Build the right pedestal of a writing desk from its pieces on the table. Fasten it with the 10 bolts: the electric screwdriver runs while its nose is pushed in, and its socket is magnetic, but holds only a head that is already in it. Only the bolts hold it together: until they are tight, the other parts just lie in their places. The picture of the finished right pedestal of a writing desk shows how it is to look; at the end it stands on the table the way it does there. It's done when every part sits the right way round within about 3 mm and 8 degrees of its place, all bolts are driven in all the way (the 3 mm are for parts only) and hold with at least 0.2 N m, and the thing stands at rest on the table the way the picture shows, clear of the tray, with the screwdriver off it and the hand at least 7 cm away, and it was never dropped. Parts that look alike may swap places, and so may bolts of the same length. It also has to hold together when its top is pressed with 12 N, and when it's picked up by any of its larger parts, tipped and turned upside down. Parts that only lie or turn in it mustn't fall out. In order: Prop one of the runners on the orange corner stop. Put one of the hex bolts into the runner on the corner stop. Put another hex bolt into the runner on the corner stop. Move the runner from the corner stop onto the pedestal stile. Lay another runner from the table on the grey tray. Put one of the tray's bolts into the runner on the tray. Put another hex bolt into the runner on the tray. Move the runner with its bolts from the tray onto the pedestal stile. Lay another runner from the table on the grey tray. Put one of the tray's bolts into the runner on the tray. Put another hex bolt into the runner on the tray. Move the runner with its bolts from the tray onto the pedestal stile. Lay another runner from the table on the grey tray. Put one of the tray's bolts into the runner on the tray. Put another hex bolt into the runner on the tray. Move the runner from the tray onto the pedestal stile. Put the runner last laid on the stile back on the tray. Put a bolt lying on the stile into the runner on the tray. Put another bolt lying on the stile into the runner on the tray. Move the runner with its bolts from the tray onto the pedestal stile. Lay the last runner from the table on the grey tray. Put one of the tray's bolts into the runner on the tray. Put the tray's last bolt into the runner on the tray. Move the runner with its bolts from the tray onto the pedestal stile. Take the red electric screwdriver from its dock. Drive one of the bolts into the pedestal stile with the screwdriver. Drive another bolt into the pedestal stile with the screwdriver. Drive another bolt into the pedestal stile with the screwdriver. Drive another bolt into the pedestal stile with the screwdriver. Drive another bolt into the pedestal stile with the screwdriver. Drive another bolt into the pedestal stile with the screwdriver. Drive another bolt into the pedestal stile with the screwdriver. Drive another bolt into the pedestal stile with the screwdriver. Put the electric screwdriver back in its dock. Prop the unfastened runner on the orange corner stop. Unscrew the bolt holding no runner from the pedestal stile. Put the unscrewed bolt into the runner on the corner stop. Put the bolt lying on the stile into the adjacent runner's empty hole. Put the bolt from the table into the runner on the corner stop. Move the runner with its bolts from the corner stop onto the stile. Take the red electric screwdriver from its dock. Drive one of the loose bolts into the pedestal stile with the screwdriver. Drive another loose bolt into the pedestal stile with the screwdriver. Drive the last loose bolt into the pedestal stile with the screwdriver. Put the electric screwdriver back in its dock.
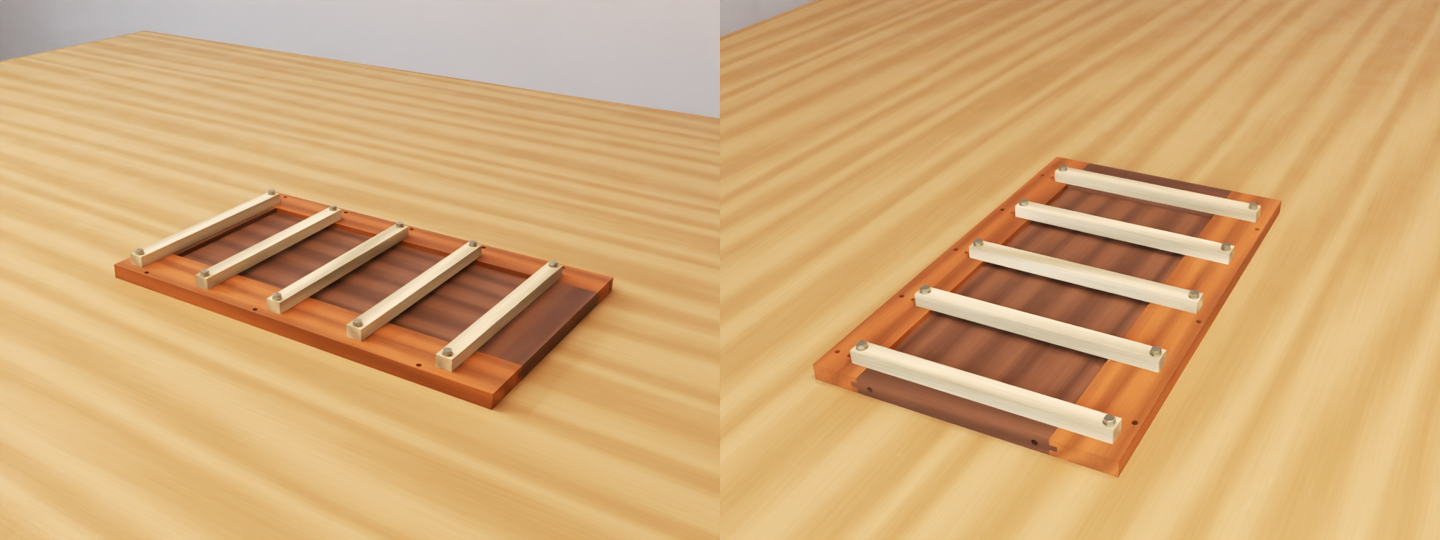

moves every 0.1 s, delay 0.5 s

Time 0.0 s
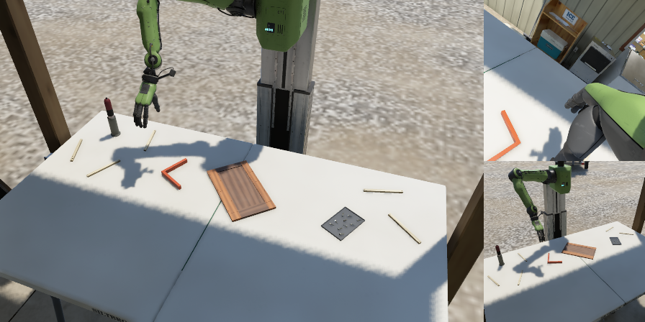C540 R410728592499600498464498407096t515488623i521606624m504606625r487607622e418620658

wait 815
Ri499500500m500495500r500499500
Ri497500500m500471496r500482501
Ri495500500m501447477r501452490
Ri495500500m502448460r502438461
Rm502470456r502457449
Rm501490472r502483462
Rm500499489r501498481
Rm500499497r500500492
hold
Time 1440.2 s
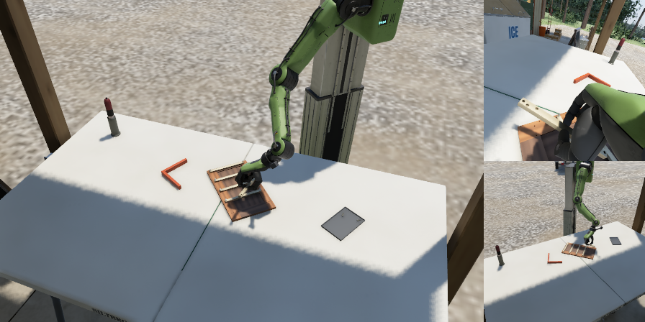C540 R505773534482594471408494540000t518535606i519557608m506544564r490542557e543689600

R522506520504508499500
R527511526505509499500
R530513529506509498500
R531514530506509498500
R531514529506509498500
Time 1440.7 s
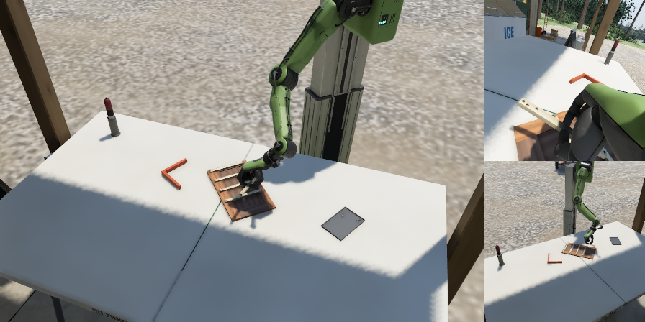C540 R508773537479594475411492545000t518535606i519557608m506544564r490542557e543690601

R532514530506509498500
R533514530506509498500
R534513531506508498500
R534512530506508498500
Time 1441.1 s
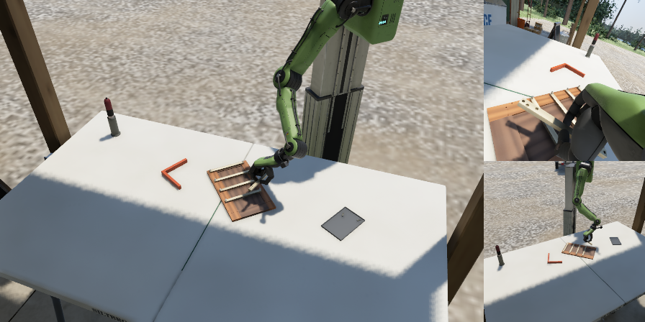C540 R521778550479597485417490556000t518535606i519557608m506544564r490542557e549695606

R533512530506508498500
R533513530506507497500
R531514527505506497500
R528513523504505497500
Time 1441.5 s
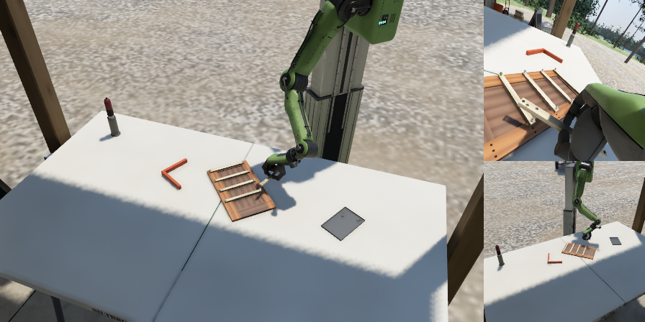C540 R535784564481598496425488565000t518535606i519557608m506544564r490542557e556700610

R521512517502503497500
R512511511501501497500
R506507506
hold
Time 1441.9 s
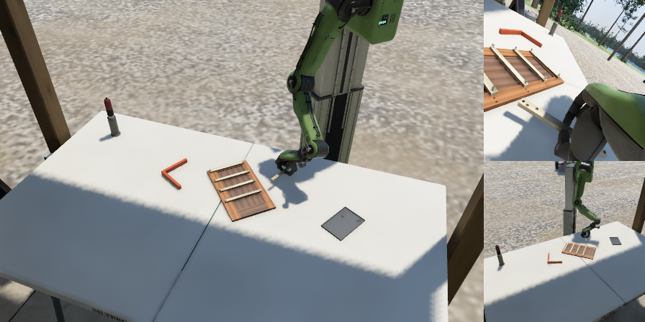C540 R549789577485599506432485572000t518535606i519557608m506544564r490542557e564703615

hold
hold
hold
hold
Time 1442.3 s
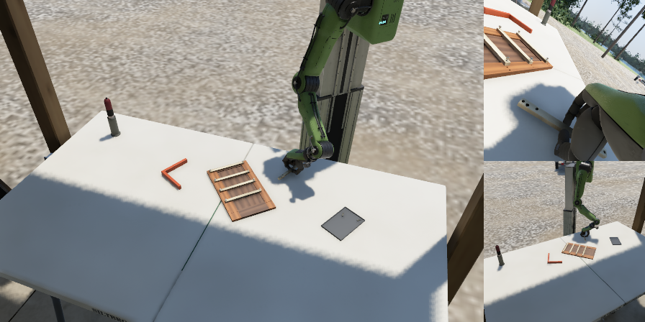C540 R555793583488599509433486573000t518535606i519557608m506544564r490542557e568705617

hold
hold
Rt500504498
hold
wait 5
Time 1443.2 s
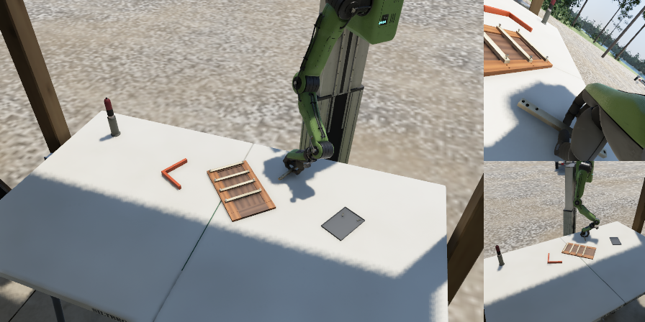C540 R555793583488599509433486573000t518535606i519557608m506544564r490542557e568705617

R500500500
R500501500499500500500
R500504500498500500500
R500506500498500499500
R501506500
R501505500499500499500
hold
R500500501
hold
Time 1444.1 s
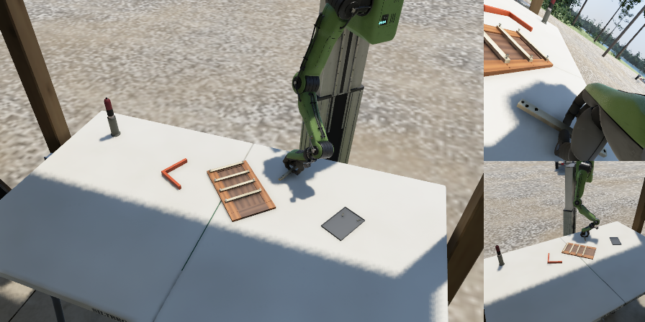C540 R555794583489599507433487573000t518535606i519557608m506544564r490542557e568705617

hold
R500500500
hold
R500501500
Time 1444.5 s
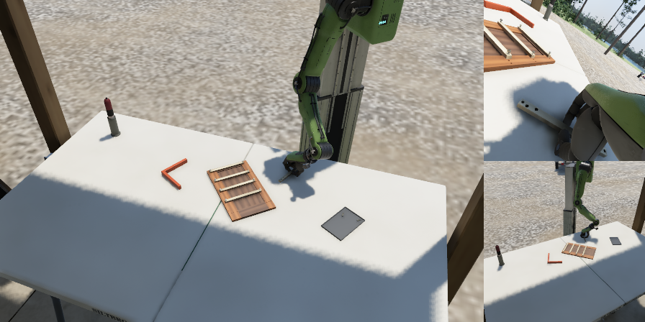C540 R555796582490599506433489573000t518535606i519557608m506544564r490542557e568705617

hold
R500501500
R500501500
hold
R501501500
hold
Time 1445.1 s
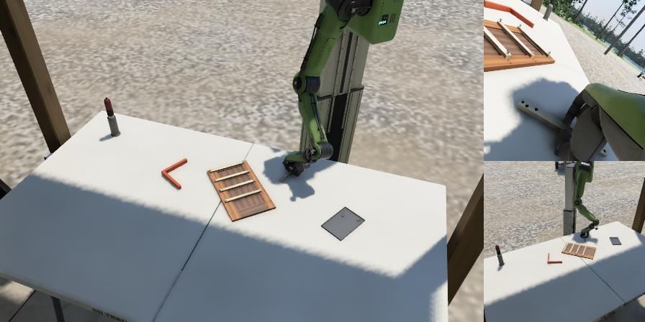C540 R555796583490599506433489573000t518535606i519557608m506544564r490542557e568705617

R500501500
R500501500t500503499
R500500500
hold
hold
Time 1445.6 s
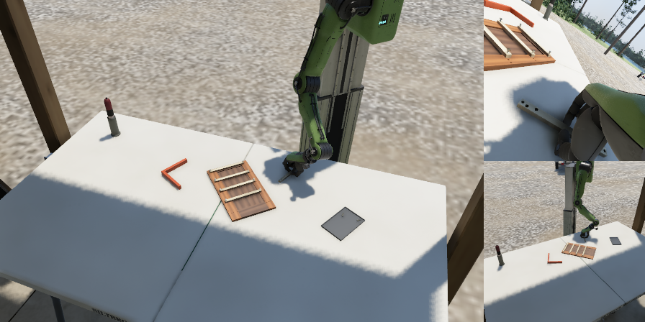C540 R555797583490599506433489574000t518535606i519557608m506544564r490542557e569705617

hold
hold
hold
hold
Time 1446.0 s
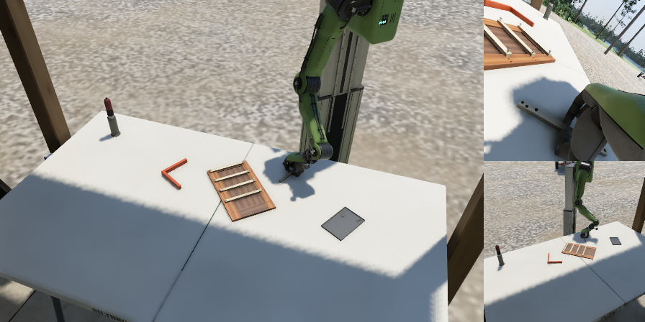C540 R555797583490599506433489574000t518535606i519557608m506544564r490542557e569705617

Rt500502499i500497499
Rt500501500i500499500
Rt500499500i500501500
Rt500497501i500502500
Rt500497501i500502500
hold
Rt500496501i500503500
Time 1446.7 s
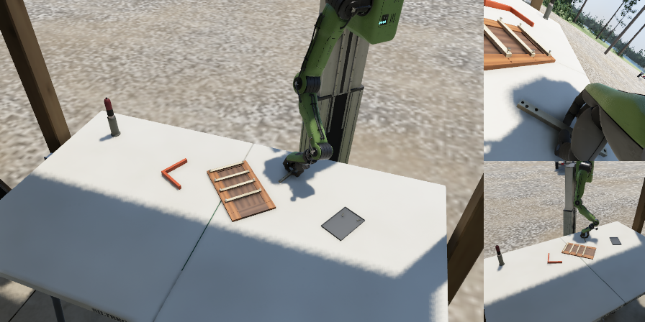C540 R555797583490599506433489574000t518535606i518557608m507544564r490542557e569705617

Rt500495500
Rt500495500
Rt500496501
Rt500496501
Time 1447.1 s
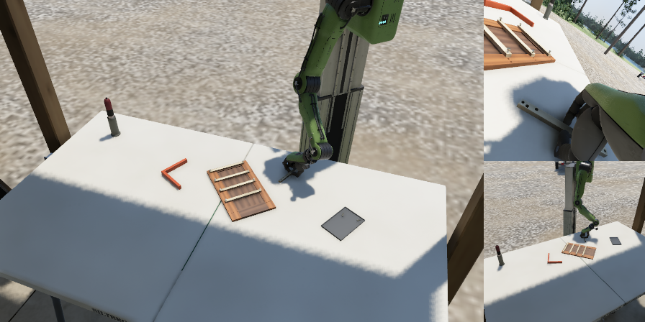C540 R555797583490599506433489574003t518534606i519559608m506544564r490542557e569705617

hold
R500499500
R500497500
R499495500t500502501i499501499m500499510r500498509
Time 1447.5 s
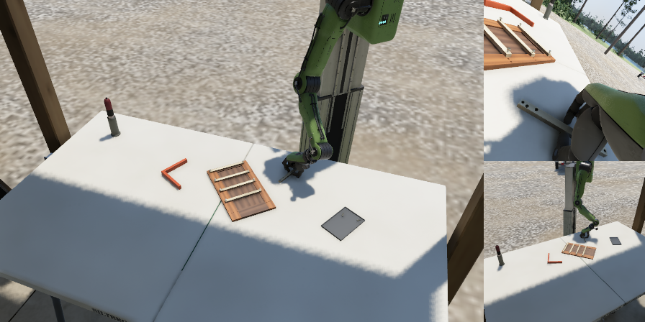C540 R555797583490599506433489574009t518530605i518562608m506544564r490542557e569705617

R499492500500500501500t500502500i500499499m500499509r500498508
R500488500500500501500t500504499i500497498m500500504r500499504
R500484501500499501500t500502500i500501500m500500502r500500502
R500482501500499501500m500500502
R500489500r500500502
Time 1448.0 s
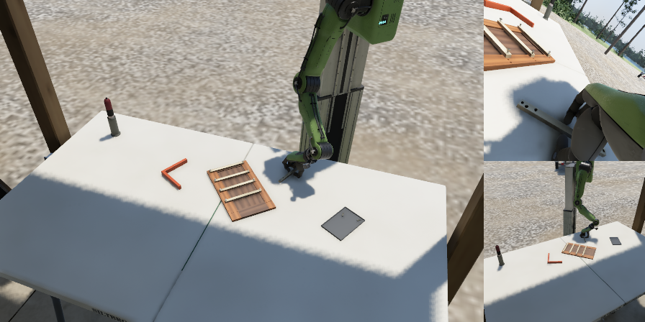C540 R556796583490599506433489573011t518527606i518562608m507544564r490542557e569705617

hold
hold
hold
R500500500500500500500
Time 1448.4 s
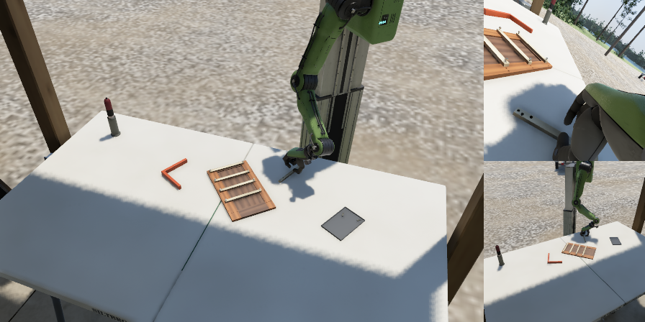C540 R556789583488599505432488573007t518531606i518562607m507543573r490540565e565704621

hold
hold
hold
hold
hold
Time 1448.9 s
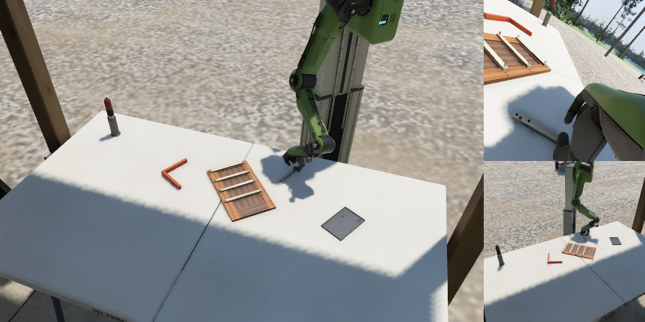C540 R555789583488599506432488573007t518531607i518563607m507543574r490540566e565704621

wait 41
R499496499501500501500
R499490498501500502500
R499486497502500502500
R499485498502500502500
R500489498501501502500
R500495500
hold
hold
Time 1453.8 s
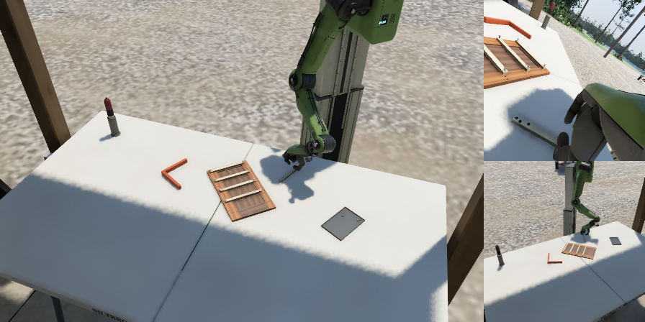C540 R555785582486599507433485572007t518531607i518563607m507543574r490540566e564704621

hold
hold
Rt500501499i500498501
Rt500505495i499494510
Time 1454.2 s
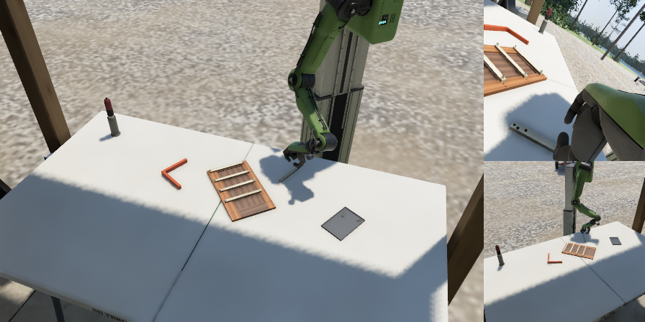C540 R555782582484598508434483573007t518531607i518563607m507543574r490540566e564703621

Rt502511483i499491516
Rt503512480i499491515
Rt502507484i500490506
Rt501503490
Rt501501494i501494498
hold
Rt501500498
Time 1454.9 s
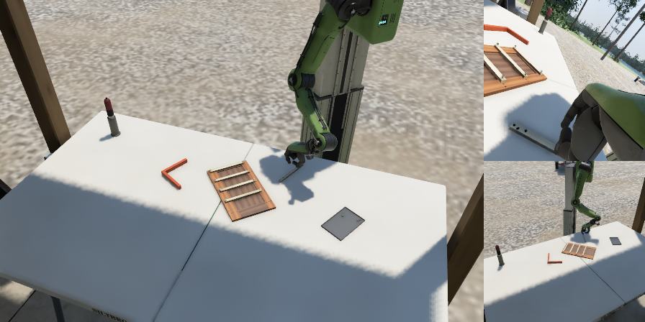C540 R555782582484598508434483573000t520541592i516557625m507543574r490540566e564703621

Rt500500499i500499500
R500501499500499499500i500498500
R501504498499497497500i500499500
R503506497498495495500i500501500
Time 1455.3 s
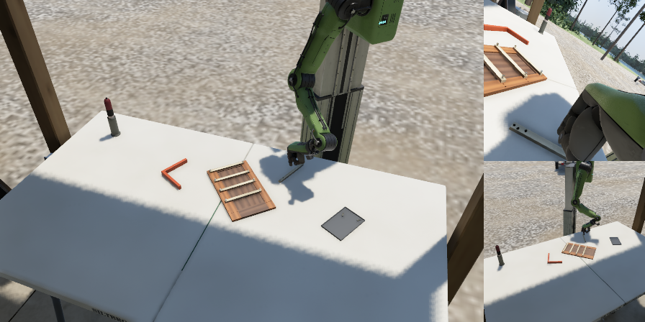C540 R555782582484598508434483573000t521544581i517548624m507543574r490540566e564703621

R505509496497493493500
R505510496497492493500
R504508497497493494500
R503505497498495496500i500502501
hold
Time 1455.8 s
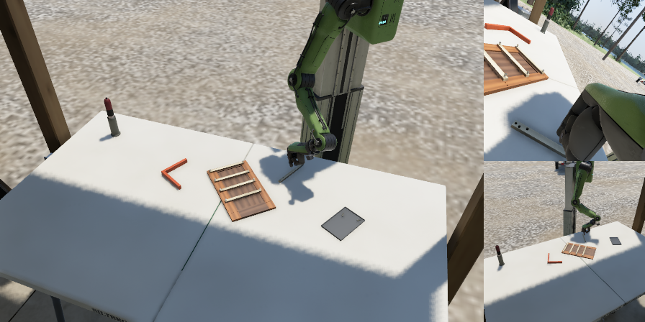C540 R555783581487599507431486571000t521544581i517547624m507543574r490540566e563703621

hold
hold
hold
hold
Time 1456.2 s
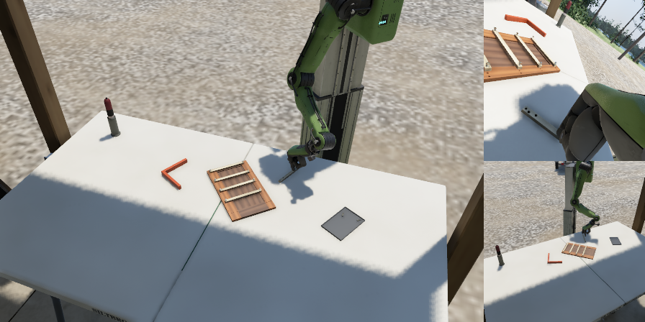C540 R557787579495600502423495563000t521544580i518546624m507543574r490540566e563703623

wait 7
R500501500
hold
hold
hold
hold
hold
R501506501500501499500
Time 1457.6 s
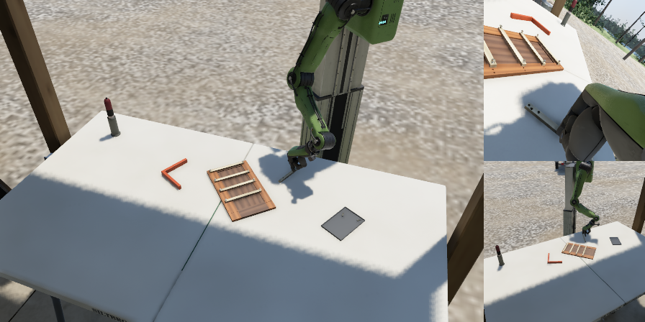C540 R557788579496600502422496563000t521544580i518548625m507543574r490540566e563703623

R501512502
R501512502500501499500
R500509501
R498504502
R496500504
R496498504
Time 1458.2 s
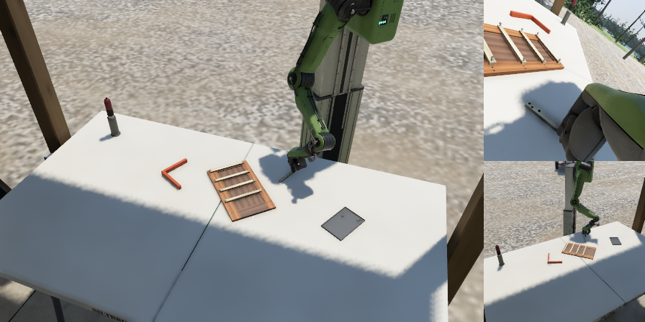C540 R558790579497600502423496563000t521544580i518548625m507543574r490540566e563703623

R496497504500499501500
R496496504
R496497504
R496498504
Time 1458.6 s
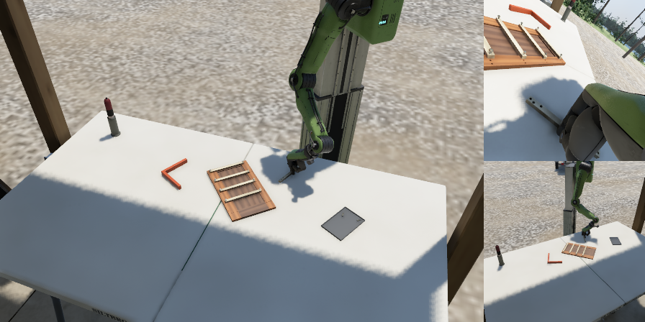C540 R557793580497600502423497564000t521544580i518548625m507543574r490540566e564704623

R496498505500499500500i499501500
R496498505
R496498504499499501500
R496495503
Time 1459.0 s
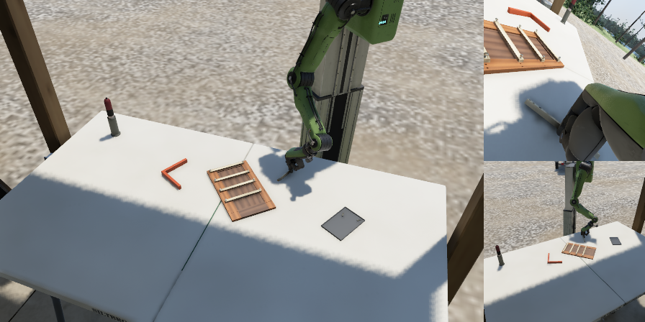C540 R555791582496600501422496563000t521544580i518547624m507543574r490540566e563703624

R497493502500499501500i500502501
R499489501
R500486501500499501500
R500491500
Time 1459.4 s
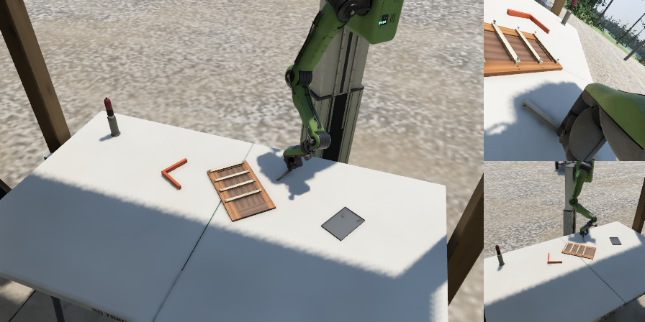C540 R554790584496600501421496562000t521544580i518546624m507543574r490540566e561702627

R500497500
hold
hold
hold
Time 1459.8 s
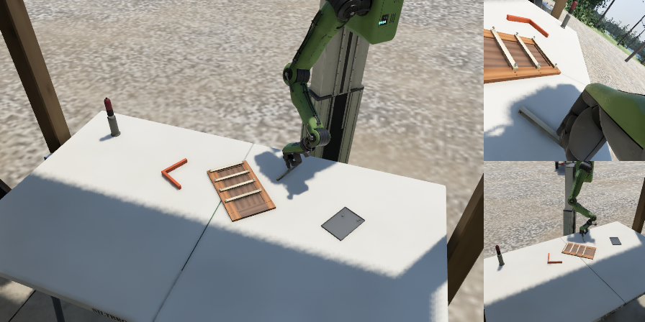C540 R553786584494600501421495561000t521544580i518548625m507543574r490540566e558701629

hold
hold
hold
hold
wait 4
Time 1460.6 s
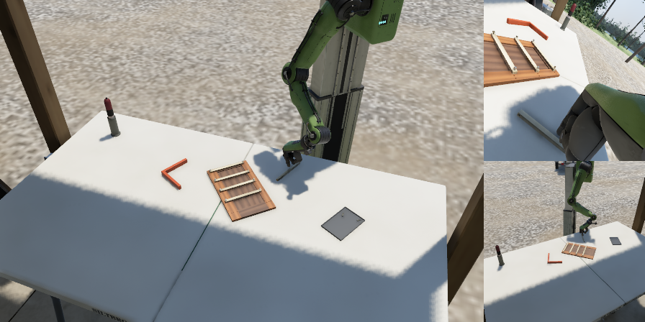C540 R553785584494600501421495560000t521544580i518548625m507543574r490540566e558700629

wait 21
R502502498
R505504496500501499500
R506505495
R505505495500501499500
R503503496
R501501499
hold
hold
hold
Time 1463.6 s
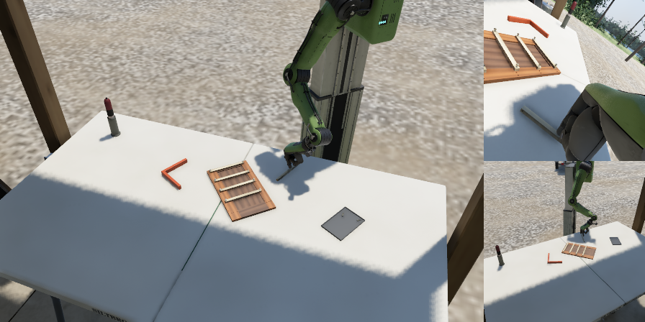C540 R554787583495600501421496561000t521544580i518548625m507543574r490540566e560702627

hold
hold
hold
hold
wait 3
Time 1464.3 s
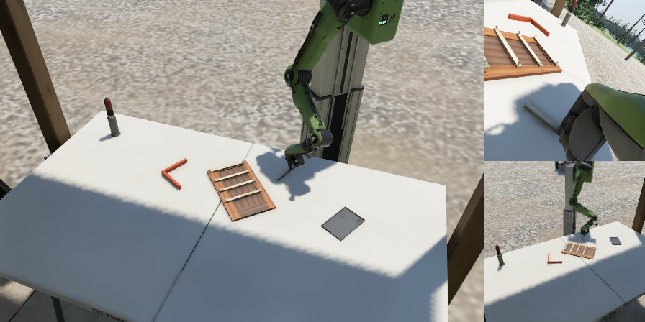C540 R555787582496600501421496562000t521544580i518548625m507543574r490540566e561702627

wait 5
R500502500
R500508500
R501512499501501499500
R501511499
R500506500
R498502503
R497499504
R496497504499499501500
R496497504
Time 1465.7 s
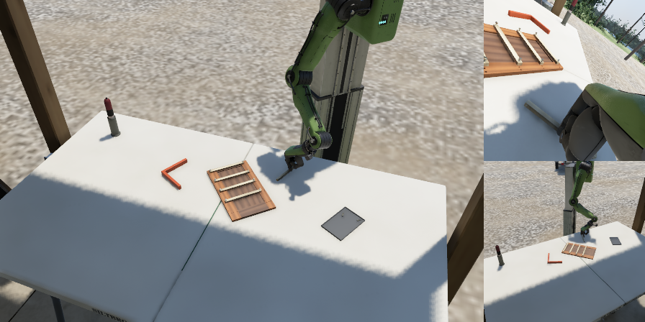C540 R555791582496600501422496562000t521544580i518548625m507543574r490540566e563703624

R496496504
R497494503500499501500
R498489502
R500485500500499501500
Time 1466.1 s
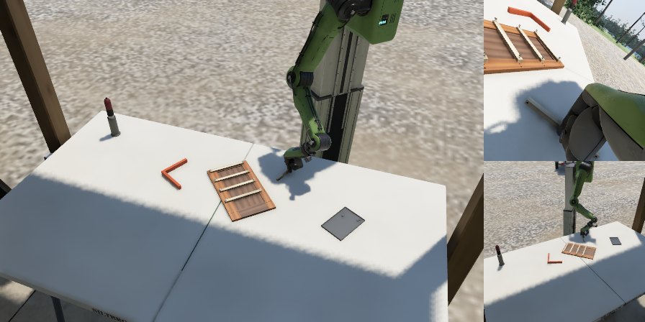C540 R554792583496600501422496562000t521544580i518548625m507543574r490540566e562702626

R500482500500498501500
R500482501500498501500
R501483500500499501500
R501487500500499501500
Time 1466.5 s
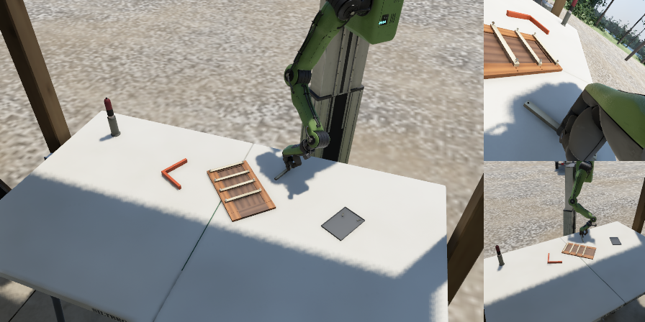C540 R553789584495600501421496561000t521544580i518548625m507543574r490540566e559701628

R500493499
hold
hold
hold
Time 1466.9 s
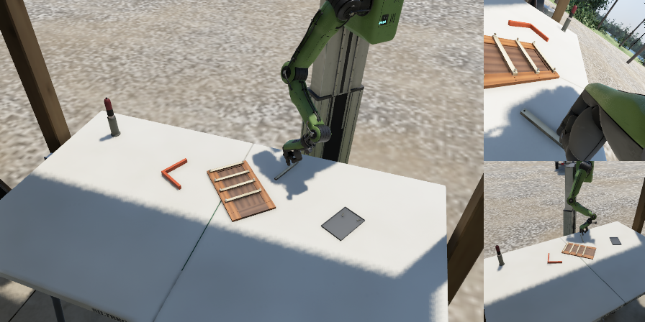C540 R553782585493600500420495559000t521544580i518548625m507543574r490540566e556699631

hold
hold
hold
hold
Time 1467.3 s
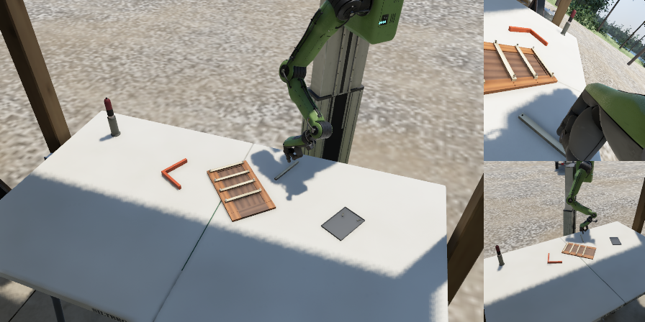C540 R553779584493600500419494559000t521544580i518548625m507543574r490540566e555699631

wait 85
Rt500500506i499507502
Rt498494525i497525504
Rt496472541i497544502
Rt495449535i499544498
Rt496454518
Rt499472502
Rt499488498i500512497
hold
hold
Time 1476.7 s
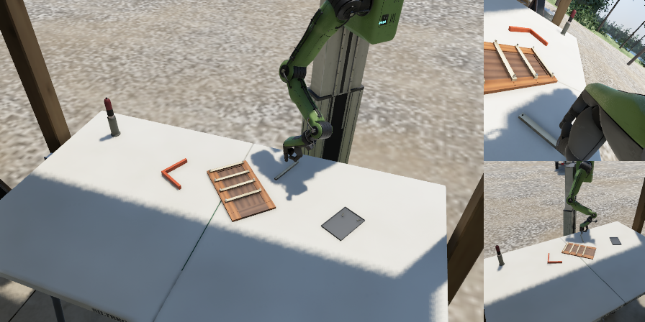C540 R553779584493600500419494559017t518529615i515579629m507543574r490540566e555699631

hold
hold
hold
hold
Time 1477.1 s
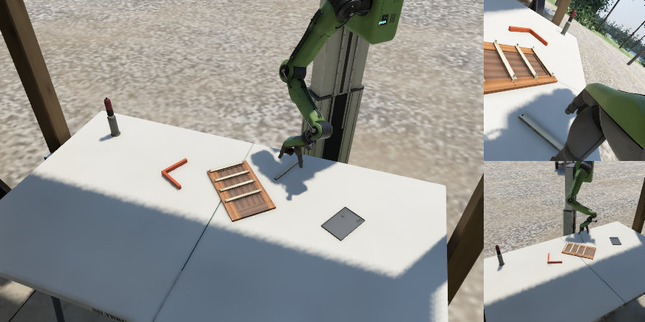C540 R553779584493600500419494559067t515490624i515600626m507543574r490540566e555699631

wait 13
Rt500510501i500494501
R502499498500497498500t501516501i500488501
R503498496499493496500t500514498i500488500
R505497494498490494500t500511493
R506498492498487493500t501511486i500492488
R507498491498485493500t501510485i501489482
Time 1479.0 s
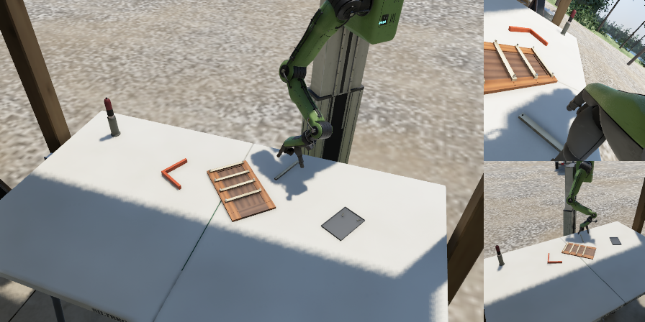C540 R553779584493600500419494559067t515490624i515602625m507543574r490540566e555699631

R507498491497484493500t501512489i501490484
R507499491496484493500t501512495i501490493
R507499491496484493500t501510498i501489498
R508499491496483493500t501510499i501488500
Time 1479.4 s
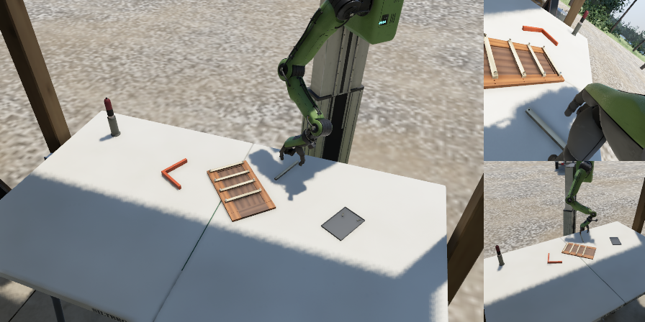C540 R555778581501600498411502546041t516509617i515587623m507543574r490540566e553697633

R508499491496483494500i501495500
R507500492496484494500t500504500i500495500
R508500491495484494500t500497500
R508500491495483495500t500498500
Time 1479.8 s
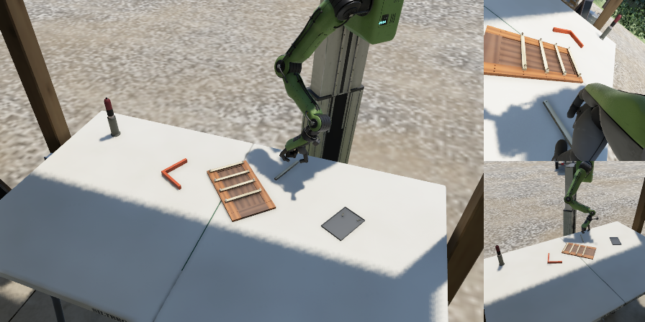C540 R558778577513599495404513523019t517524607i517572608m507543574r490540566e550695636

R508500491495483495500t500501500i500499500
R508500491495483495500t500501499i501498499
R508500490494483496500t500505498i501494497m500500498r500500498
R508500490494483496500t501509496i502490495m500500497r500500497
